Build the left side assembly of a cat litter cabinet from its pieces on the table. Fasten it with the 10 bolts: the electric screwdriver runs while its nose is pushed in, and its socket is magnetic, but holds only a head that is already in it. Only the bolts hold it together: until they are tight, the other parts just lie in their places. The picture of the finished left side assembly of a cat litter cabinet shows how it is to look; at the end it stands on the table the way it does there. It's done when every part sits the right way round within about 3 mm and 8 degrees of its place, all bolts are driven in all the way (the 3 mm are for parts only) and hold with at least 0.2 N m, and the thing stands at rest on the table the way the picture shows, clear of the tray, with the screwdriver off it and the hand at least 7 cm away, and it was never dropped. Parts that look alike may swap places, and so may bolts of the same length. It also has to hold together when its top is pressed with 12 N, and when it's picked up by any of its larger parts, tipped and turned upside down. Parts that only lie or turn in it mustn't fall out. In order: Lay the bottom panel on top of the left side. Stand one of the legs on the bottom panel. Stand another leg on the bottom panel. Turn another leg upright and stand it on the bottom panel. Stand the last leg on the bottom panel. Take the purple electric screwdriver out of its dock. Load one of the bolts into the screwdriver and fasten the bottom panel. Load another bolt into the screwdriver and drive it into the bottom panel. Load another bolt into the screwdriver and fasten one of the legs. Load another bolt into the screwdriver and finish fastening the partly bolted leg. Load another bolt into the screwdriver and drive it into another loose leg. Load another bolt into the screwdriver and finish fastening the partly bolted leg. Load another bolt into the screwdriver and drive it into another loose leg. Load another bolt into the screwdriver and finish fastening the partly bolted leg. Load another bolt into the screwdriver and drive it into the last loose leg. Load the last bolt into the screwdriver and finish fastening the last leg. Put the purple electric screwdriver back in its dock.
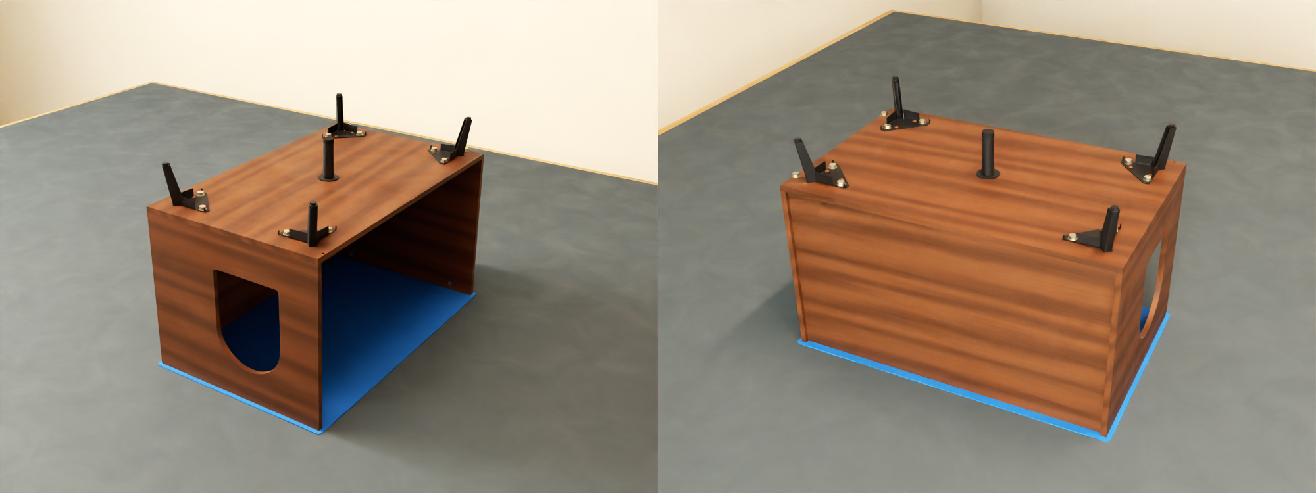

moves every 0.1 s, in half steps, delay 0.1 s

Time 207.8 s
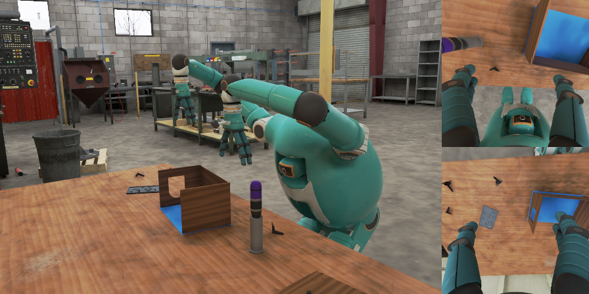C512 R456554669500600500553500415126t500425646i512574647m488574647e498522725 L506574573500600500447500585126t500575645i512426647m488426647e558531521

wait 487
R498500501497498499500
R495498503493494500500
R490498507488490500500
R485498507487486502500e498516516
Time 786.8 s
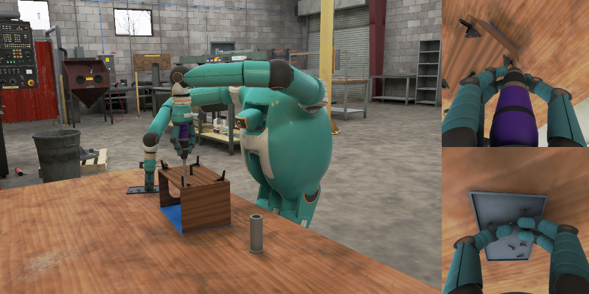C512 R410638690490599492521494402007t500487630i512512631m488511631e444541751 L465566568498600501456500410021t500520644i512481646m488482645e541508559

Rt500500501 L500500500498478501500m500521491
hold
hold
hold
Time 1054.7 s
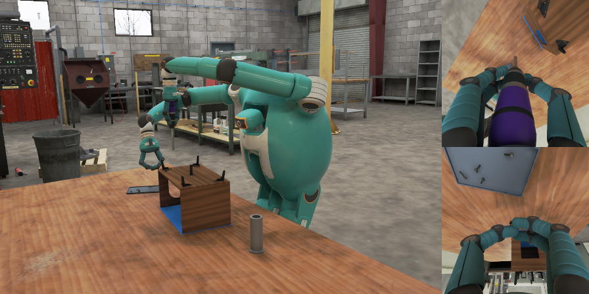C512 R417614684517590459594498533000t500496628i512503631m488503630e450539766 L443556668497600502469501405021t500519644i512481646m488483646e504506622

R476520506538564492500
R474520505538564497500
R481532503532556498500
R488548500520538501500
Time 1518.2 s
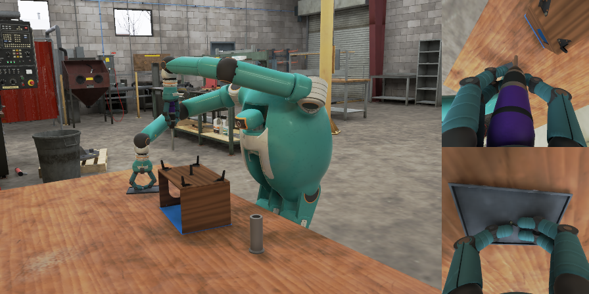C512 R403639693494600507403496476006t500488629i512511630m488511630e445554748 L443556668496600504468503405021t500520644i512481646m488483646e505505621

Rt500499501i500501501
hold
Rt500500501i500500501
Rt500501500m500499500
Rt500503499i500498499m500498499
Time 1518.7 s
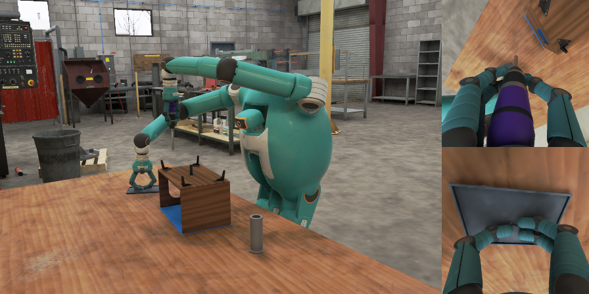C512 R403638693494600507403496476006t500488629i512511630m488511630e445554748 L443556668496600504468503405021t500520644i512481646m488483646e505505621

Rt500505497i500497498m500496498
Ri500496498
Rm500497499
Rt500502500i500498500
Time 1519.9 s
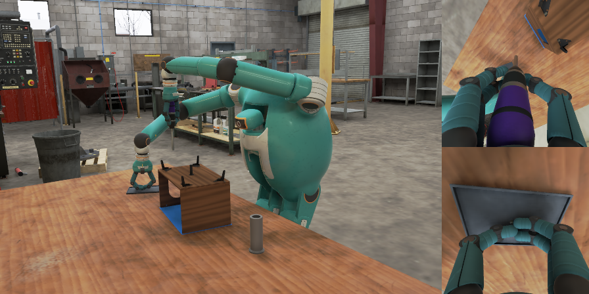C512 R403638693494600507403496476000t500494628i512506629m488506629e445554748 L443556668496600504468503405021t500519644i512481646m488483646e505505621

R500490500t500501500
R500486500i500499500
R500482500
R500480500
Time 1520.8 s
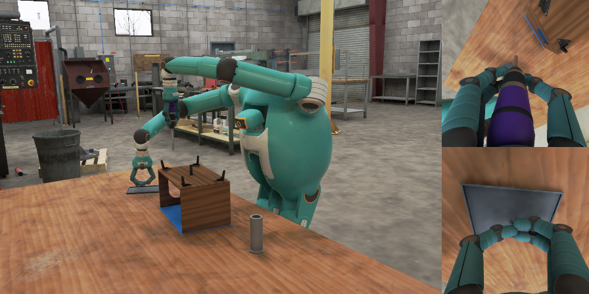C512 R403634693494600507403496476000t500495628i512505629m488505630e445552749 L443556668496600504468503405021t500519644i512481646m488483646e505505621

hold
hold
Rt500502499
R500494500 Lm500520491
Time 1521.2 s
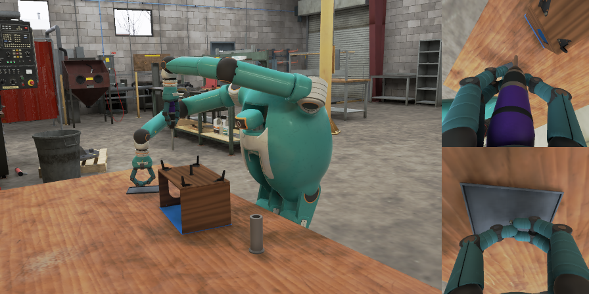C512 R403634693494600507403496476000t500495628i512505630m488505630e445552749 L443556668496600504468503405021t500519644i512481646m488483646e505505621

R500480500
R500462500497500499500i500499499m500498499
R506444498492504498500
R519434492481510493500
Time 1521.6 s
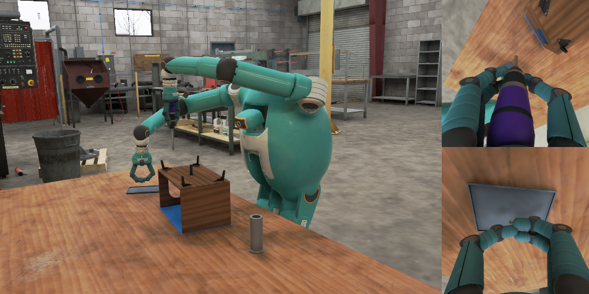C512 R403628693494600505403495477000t500495628i512505630m488505630e445550750 L443556668496600504468503405021t500519644i512480646m488483646e505505621

R535430484464518485500
R551438479450524475500
R560450471440530467500
R564460466437532462500
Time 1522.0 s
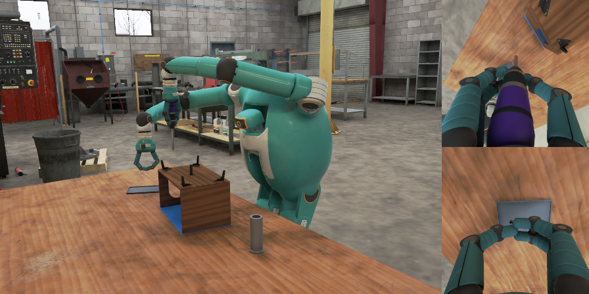C512 R412614689506597477400504491000t500495628i512505629m488505630e448544762 L443556668496600504468503405021t500519644i512480646m488483646e505505621

R564464463438530457500
R564464463438528452500i500499500e536518548
R564466463440524448500
R564468463441522445500
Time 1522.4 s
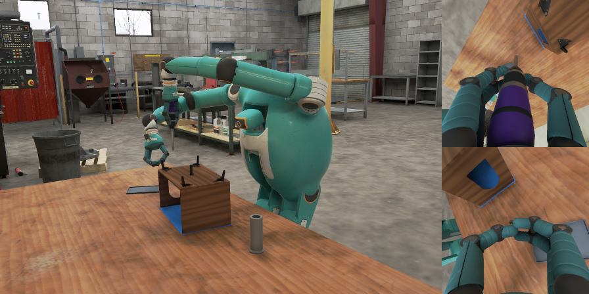C512 R426605680524572435406535504000t500495628i512505629m488505630e456545774 L443556668496600504468503405021t500519644i512480646m488483646e505505621

R563470461442518444500i500498499
R561470462444514443500t500502499m500498499
R558472465450508444500t500503499i500498499
R551478469456504450500t500503498i500498499m500497499
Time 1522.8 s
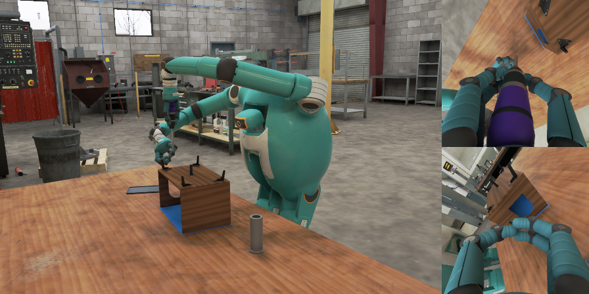C512 R440597671535528411428569493000t500495628i512504629m488504630e464558779 L443556668496600504468503405021t500519644i512480646m488483646e505505621

R540484477467502464500
R526490485479502478500i500497499
R513496494491500489500
R503500498
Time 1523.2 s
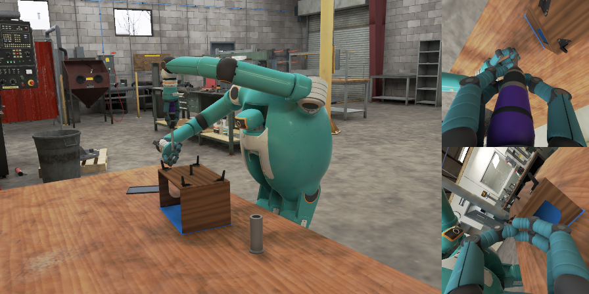C512 R447594667537500407445581478000t500496628i512504629m488504630e470572777 L443556668496600504468503405021t500519644i512480646m488483646e505505621

R499500498499500498500
hold
hold
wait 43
L505500497
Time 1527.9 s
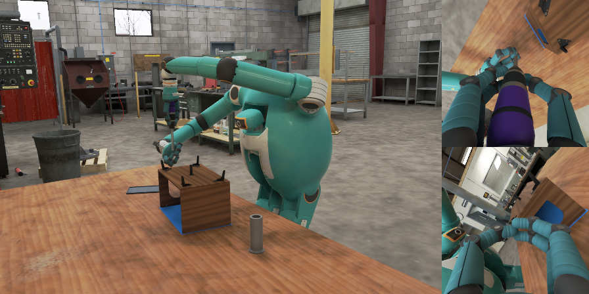C512 R447594667537499407446581478000t500496628i512503629m488504630e471574777 L443556668496600504468503405021t500519644i512480646m488483646e505505621

L510502493
L510504493
L507504496
L503504498
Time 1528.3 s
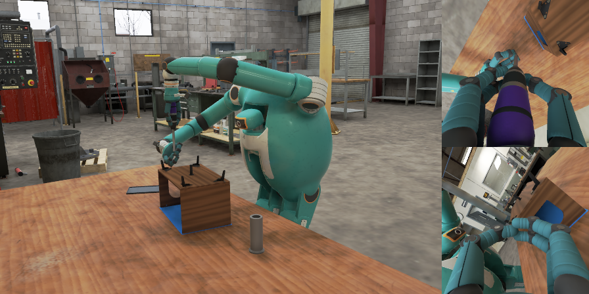C512 R447594667537499407446581478000t500496628i512503630m488504630e471574777 L445557667496600504468503405021t500519644i512480646m488483646e505505618

hold
L500500500
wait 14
L501498502
hold
hold
hold
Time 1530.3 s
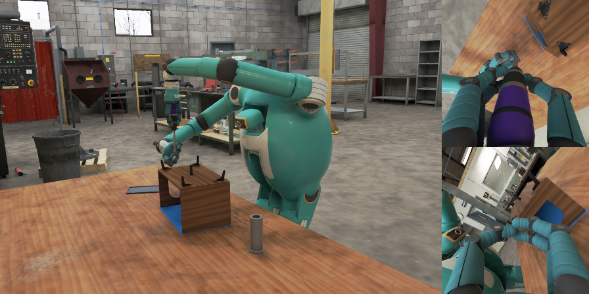C512 R447594667537499407446581478000t500496628i512503629m488504630e471574777 L445558667496600504468503405021t500519644i512480646m488483646e505505617

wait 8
L502500499
L502502499
L502504499
L500502500500506500500
L500500500500526500500
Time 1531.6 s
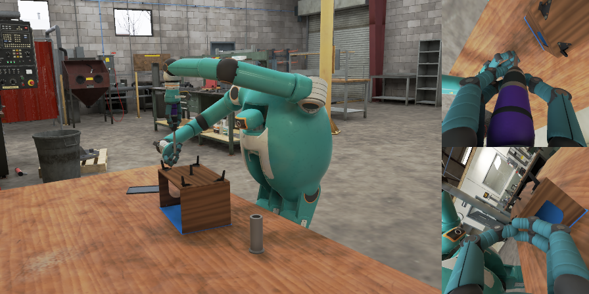C512 R447594667537499407446581478000t500496628i512503629m488504630e471574777 L445559667496600504468503405021t500520644i512481646m488483646e505505617

L501498502500546500500
L501498502500554500500
L498500501500554500500
L498500501500554500500
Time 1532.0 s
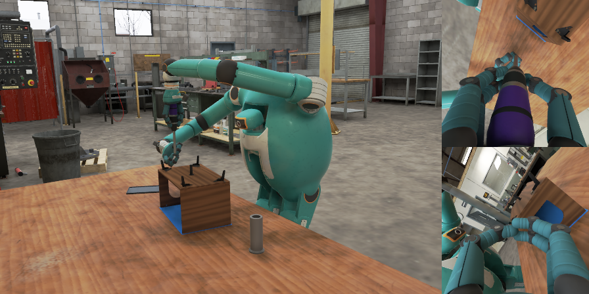C512 R447594667537499407446581478000t500496628i512503629m488504630e471574777 L445559667498600505439503421021t500519644i512480646m488483646e504506617

L500498500500554500500
L500498500500554500500
L502498499500554500500
L503500501500556500500
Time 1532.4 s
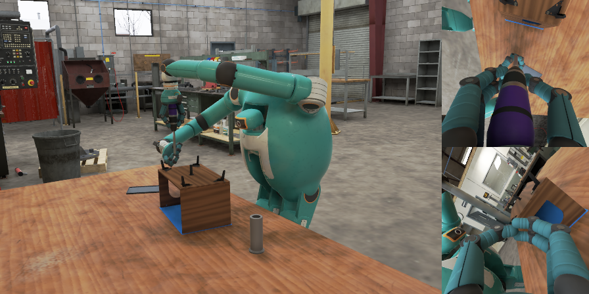C512 R447594667537499407446581478000t500496628i512503629m488504630e471574777 L445559667500600506413503451021t500519644i512480646m488483646e504508618

L501500502500556500500
L499498503500554500500
L499498503500554500500
L498498501500554500500
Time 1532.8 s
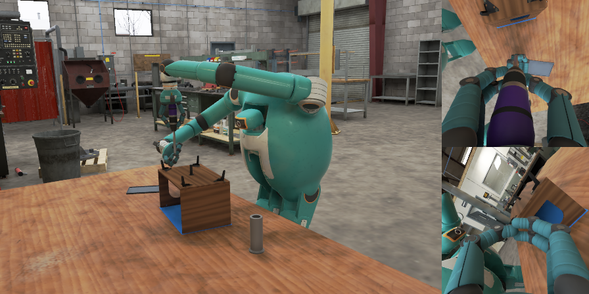C512 R447594667537499407446581478000t500496628i512503630m488504630e471574777 L445559668502600505401503490021t500519644i512480646m488483646e504509620

L500500500500554500500
L502500499500556500500
L502500499500556500500
L500498500500554500500
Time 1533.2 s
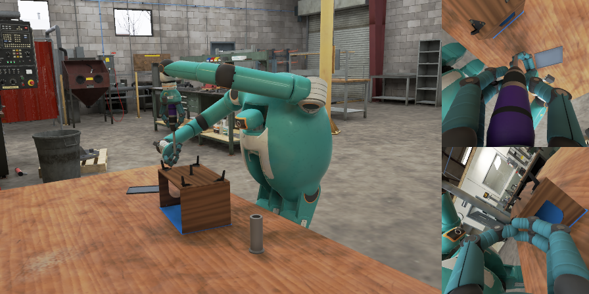C512 R447594667537499407446581478000t500496628i512503630m488504630e471574777 L445559667504600504405503530021t500520644i512481646m488483646e503510622

L501498502500546500500
L501498502498528501500
hold
hold
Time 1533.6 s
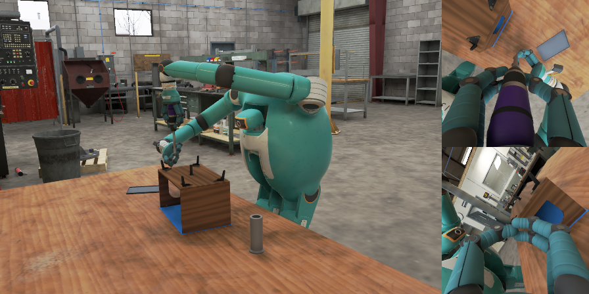C512 R447594667537499407446581478000t500496628i512503630m488504630e471574777 L445559668505600502416503555021t500519644i512480646m488483646e503510623

L500496500
L500494500
L502494499
Rt500503499
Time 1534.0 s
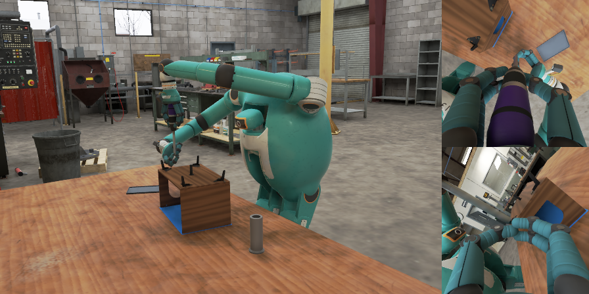C512 R447594667537499407446581478000t500496628i512503630m488504630e471574777 L445559668505600502416503555021t500519644i512480646m488483646e503510624

hold
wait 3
Ri500498499
hold
hold
